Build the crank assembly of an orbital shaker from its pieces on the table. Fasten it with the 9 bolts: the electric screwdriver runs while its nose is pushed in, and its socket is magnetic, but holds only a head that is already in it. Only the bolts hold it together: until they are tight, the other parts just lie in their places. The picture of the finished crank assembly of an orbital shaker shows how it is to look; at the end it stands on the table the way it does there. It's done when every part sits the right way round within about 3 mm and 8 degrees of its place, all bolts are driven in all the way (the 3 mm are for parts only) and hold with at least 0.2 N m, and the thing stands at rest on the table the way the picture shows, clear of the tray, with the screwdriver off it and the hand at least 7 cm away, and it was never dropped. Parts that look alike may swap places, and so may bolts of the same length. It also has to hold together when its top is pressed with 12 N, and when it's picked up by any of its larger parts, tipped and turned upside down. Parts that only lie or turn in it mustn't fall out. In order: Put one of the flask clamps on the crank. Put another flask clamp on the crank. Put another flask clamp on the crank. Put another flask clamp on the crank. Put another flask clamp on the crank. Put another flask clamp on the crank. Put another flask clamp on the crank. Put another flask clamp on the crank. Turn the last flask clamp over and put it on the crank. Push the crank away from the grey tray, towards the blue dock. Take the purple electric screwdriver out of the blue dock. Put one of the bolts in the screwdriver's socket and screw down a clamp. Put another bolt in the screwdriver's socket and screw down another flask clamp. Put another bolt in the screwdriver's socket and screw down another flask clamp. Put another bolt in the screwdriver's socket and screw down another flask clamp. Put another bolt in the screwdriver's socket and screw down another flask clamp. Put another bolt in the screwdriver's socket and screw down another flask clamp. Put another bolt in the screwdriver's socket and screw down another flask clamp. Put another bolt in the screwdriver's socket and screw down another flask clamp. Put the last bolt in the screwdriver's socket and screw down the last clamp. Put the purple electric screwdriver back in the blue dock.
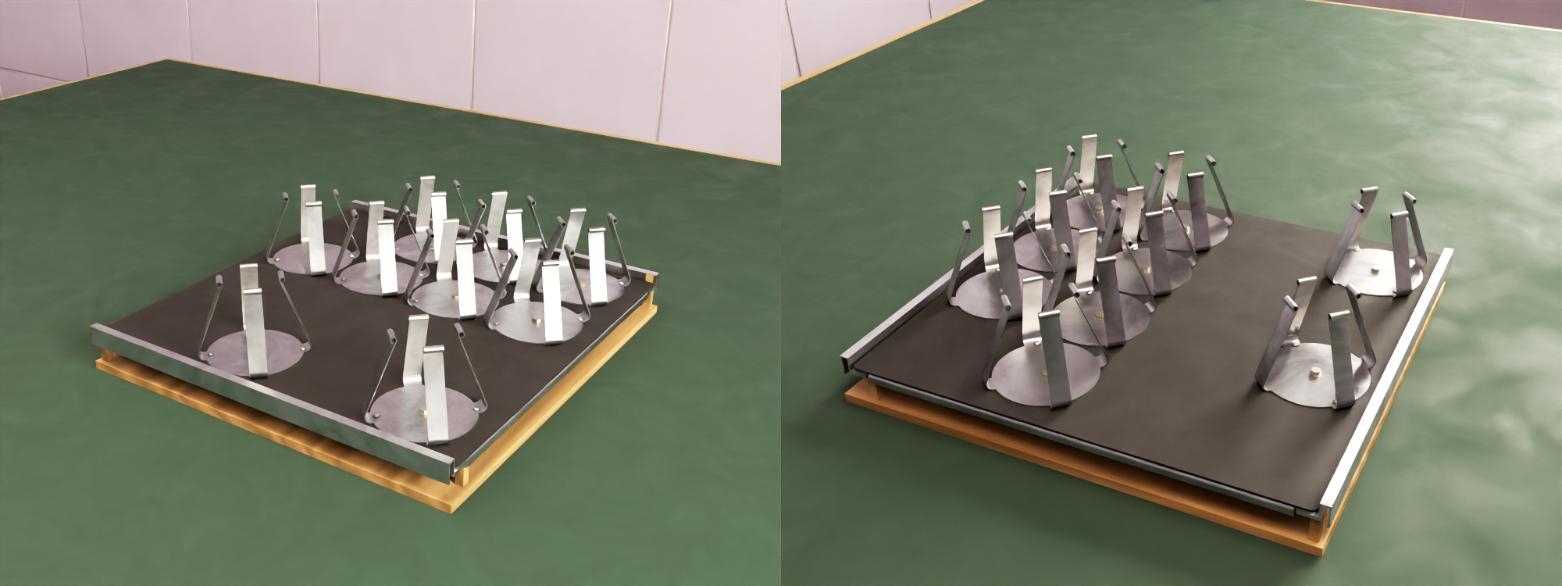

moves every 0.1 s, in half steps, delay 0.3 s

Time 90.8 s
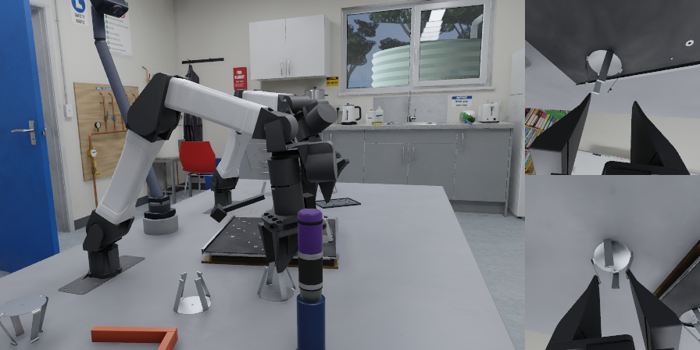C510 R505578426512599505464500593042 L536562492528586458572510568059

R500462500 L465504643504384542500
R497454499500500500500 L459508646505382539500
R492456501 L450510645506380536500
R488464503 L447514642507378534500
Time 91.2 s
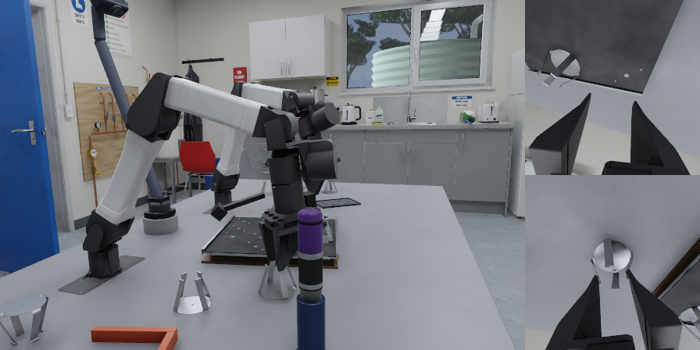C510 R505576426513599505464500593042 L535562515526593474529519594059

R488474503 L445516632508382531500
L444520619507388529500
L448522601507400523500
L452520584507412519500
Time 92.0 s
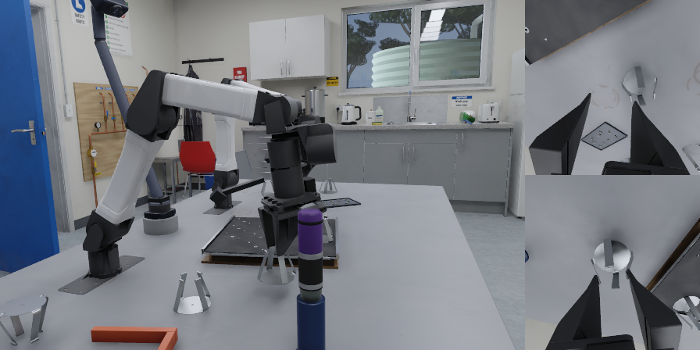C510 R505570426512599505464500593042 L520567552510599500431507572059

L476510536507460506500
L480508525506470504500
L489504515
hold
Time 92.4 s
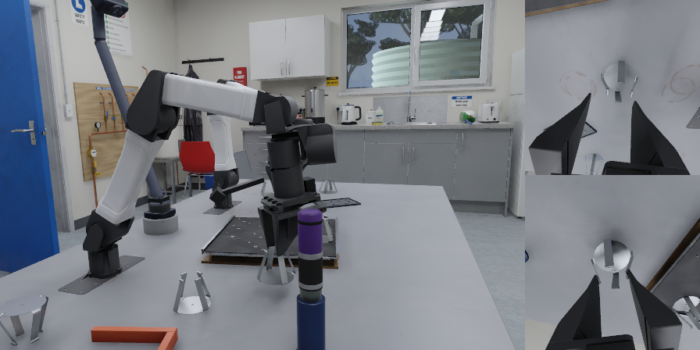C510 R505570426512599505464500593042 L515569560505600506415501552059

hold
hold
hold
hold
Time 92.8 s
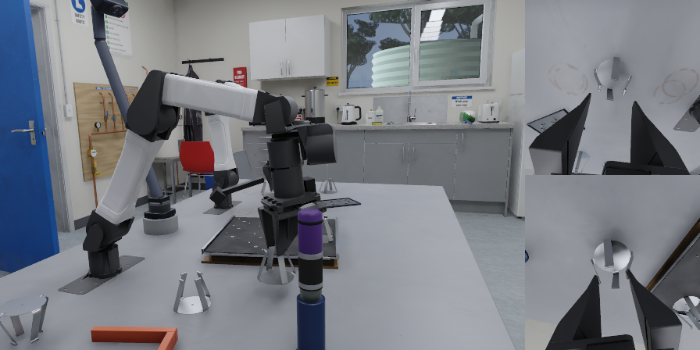C510 R505570426512599505464500593042 L514570562503600507410499544059

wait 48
R497496503500502500500
R490494513499512503500
R484492530500524504500
R482486557500546506500
R482482583500564506500
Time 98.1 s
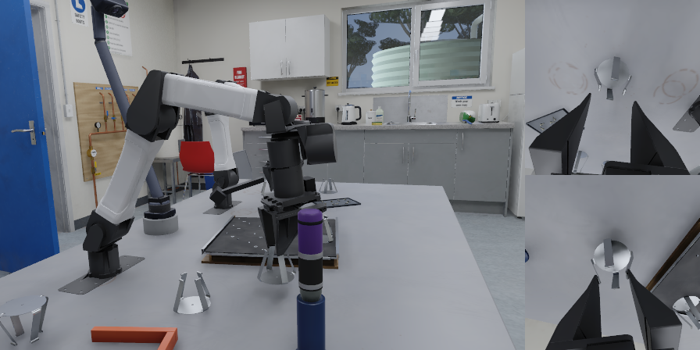C510 R505569426512599505464500593042 L514570562503600508410499543059

R479478603500584506500
R474476612500598506500
R473476614500606506500
R472478613500612506500
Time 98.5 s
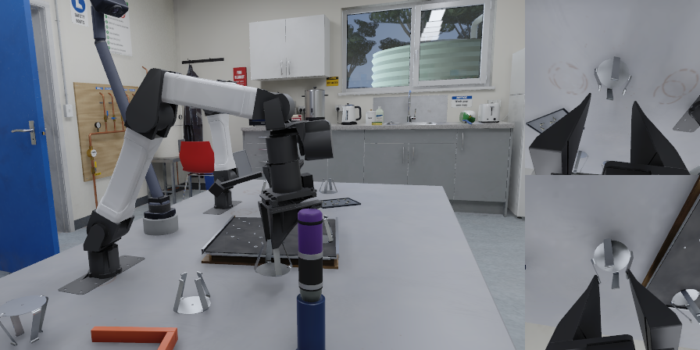C510 R504568434511599503479499598042 L514570562503600508410499543059

R471478611498614505500
R469478605497616503500
R469482599494614500500
R470490585493610499500
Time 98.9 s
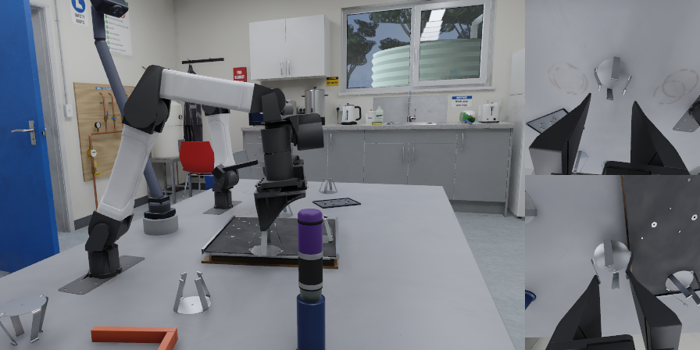C510 R500565452510600500521498598042 L514570562503600508410499543059

R483500569494596496500
R496510549495578493500
R505516528495556493500
R510516513
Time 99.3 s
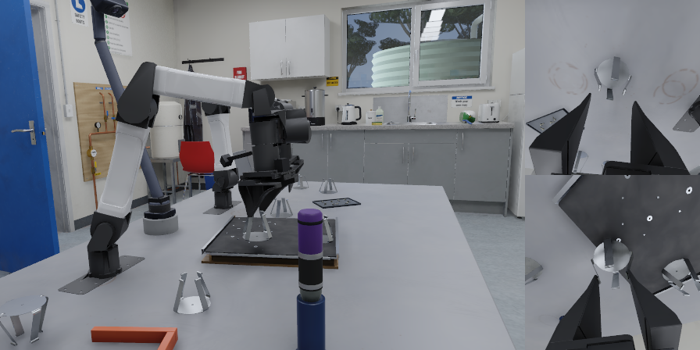C510 R495562467508600495563499578042 L514570562503600508410499543059

hold
R510504498
hold
hold
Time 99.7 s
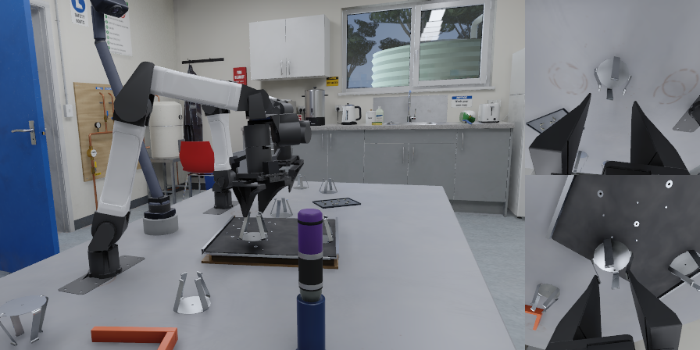C510 R494565472506599491581500559042 L514570562503600508410499543059

hold
hold
hold
R504498499499502498500
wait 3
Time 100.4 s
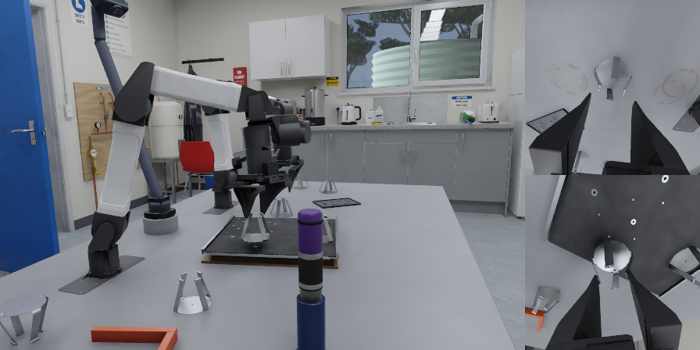C510 R495565472508599491582499557042 L514570562503600508410499543059

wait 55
R502506499
R504514499
R503522497
R505522496
R506518498
hold
hold
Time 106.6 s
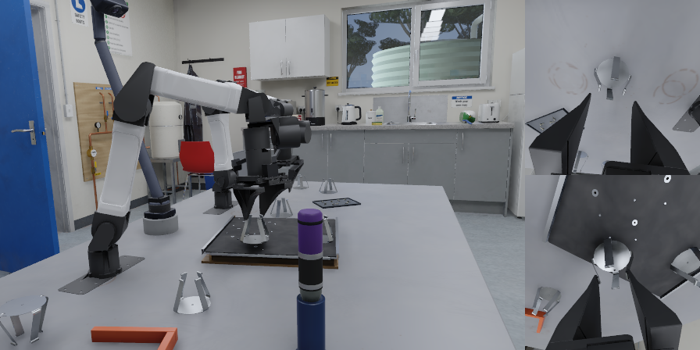C510 R494566472507599491583500556042 L514570562503600508410499543059

hold
hold
hold
hold
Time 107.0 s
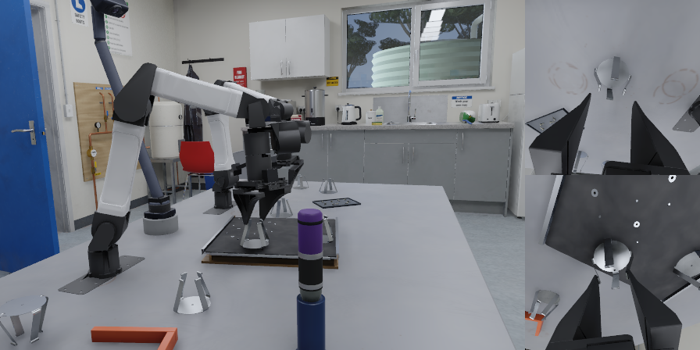C510 R494569472507599491583499556042 L514570562503600508410499543059

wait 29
R504502499
R503504497
R503508497
R501510497
R502510499
hold
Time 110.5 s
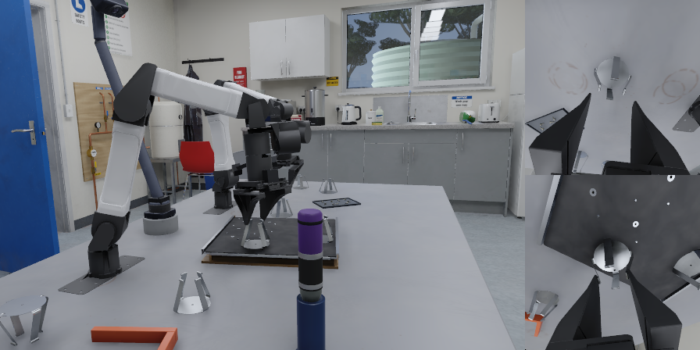C510 R495569472507599491583499556042 L514570562503600508410499543059

hold
hold
hold
hold
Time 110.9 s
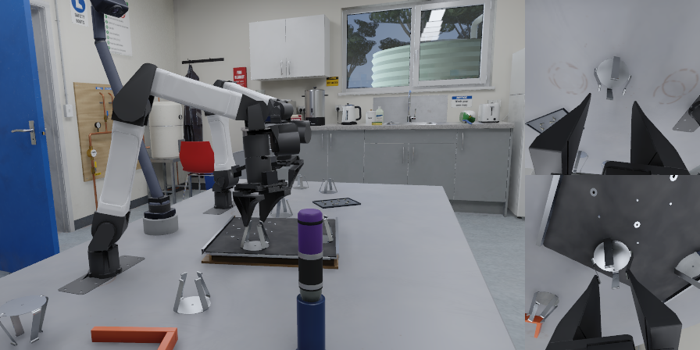C510 R494570472508599491583499556042 L514570562503600508410499543059

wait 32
R501496497
R499490498500502500500
R497488499499502503500
R498488501
R498496501
R500508500499502503500
hold
hold
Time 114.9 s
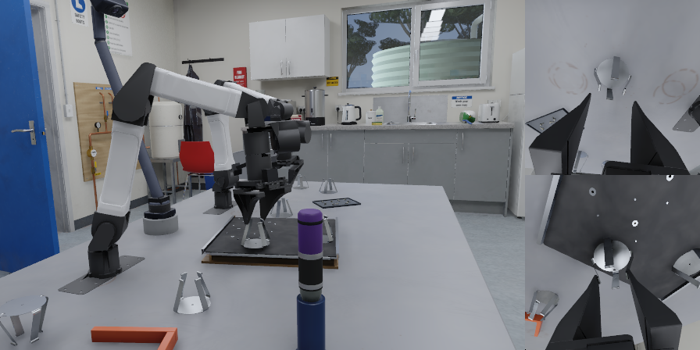C510 R495568472508599491583498556042 L514570562503600508410499543059

hold
hold
hold
hold
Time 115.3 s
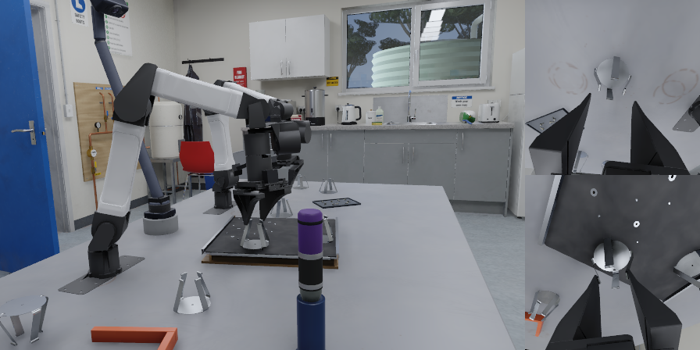C510 R494569472507599491583500556042 L514570562503600508410499543059

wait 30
R504506499
R506508500
R506512500
R506514500
R504512499499502498500
hold
hold
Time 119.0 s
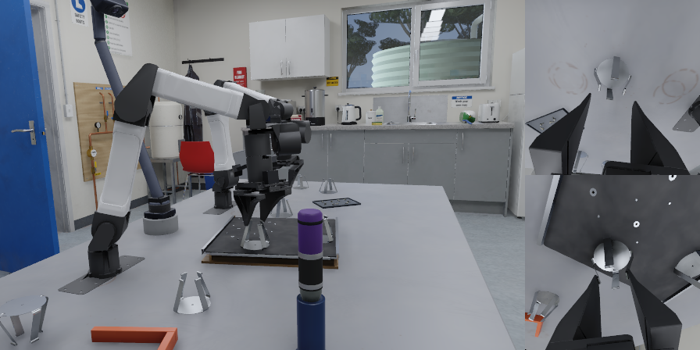C510 R495570472507599491583500556042 L514570562503600508410499543059

hold
hold
hold
hold
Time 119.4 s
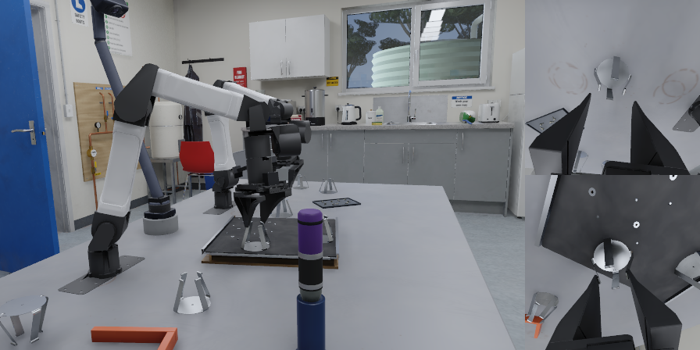C510 R495571472507599491583499556042 L514570562503600508410499543059

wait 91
R504506499500502500514 L499502503501498502500
L498508501
L499514498499500503500
R502502499 L499524496
R500496500 L502532495496500501500
R498482501500500500500 L506536493
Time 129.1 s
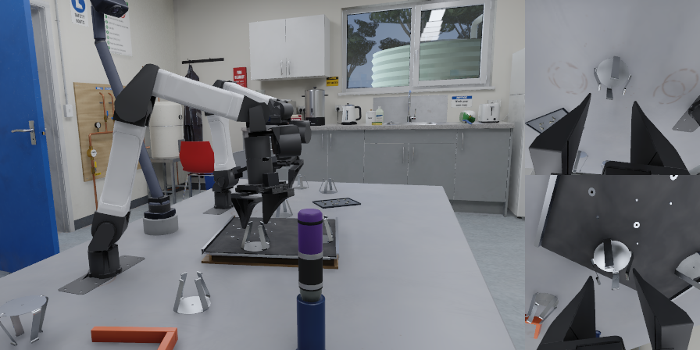C510 R495571472507599491583499556056 L513570562502600508410499543059

R495468498500496500503 L510536492
R486462482501484502500 L512528491495502498500
R473464459499466507500 L512520491495502498477
R456476427498438512500
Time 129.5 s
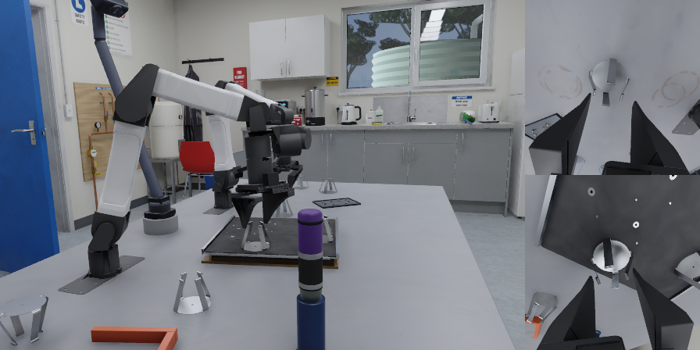C510 R495570472507599491583499556056 L512575563500600508410496543059

R440488403498412516500
R426496385500390515500
R418502376500376517500 L502502495
R420506370502364516500 L500492496497502499492
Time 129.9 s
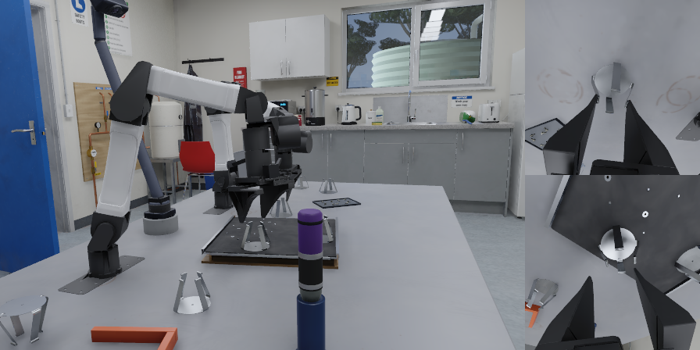C510 R493566465507599491576500565059 L513577562500600507410497543042

R429510367505358513500 L499478496
R439514369506356510500 L499464496
R448516376507358506500 L496452500
R460516395508366503500 L492456501
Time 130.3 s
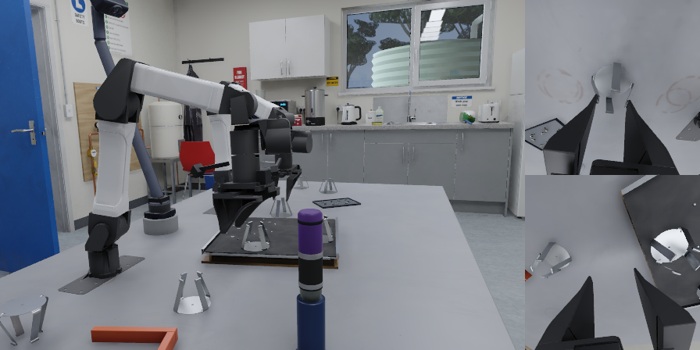C510 R481566447502600493536506593059 L513577562501600507410498543042

R471514412506378500500 L489464504
R484512429507394497500
R491512439507406495500
R493512451506420493500
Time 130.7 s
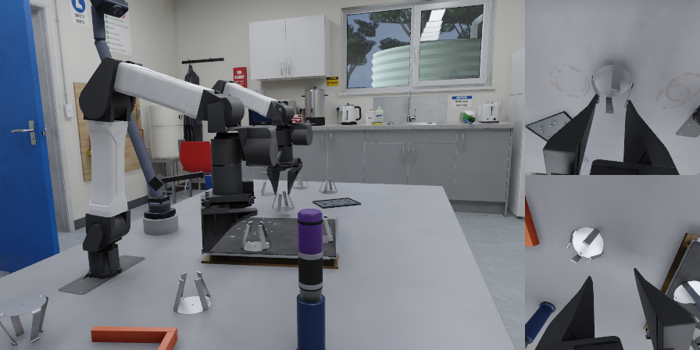C510 R471568429500600497478503598059 L515571561503600505410501543042

R494512459504432494500 L494496500
R497508471502446495500
R503506480502458495500
R504502488
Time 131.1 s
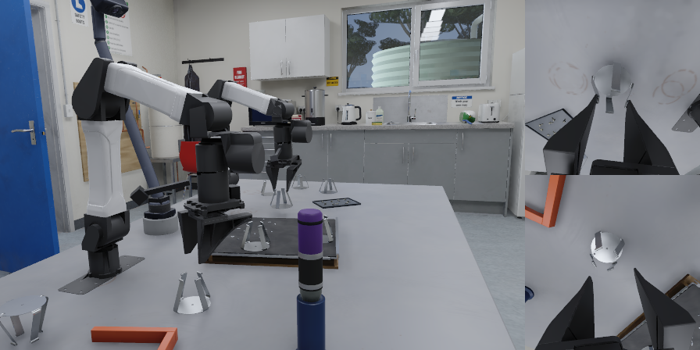C510 R468570420501600500442501581059 L514569562501600506410499543042

hold
R506500498
hold
hold
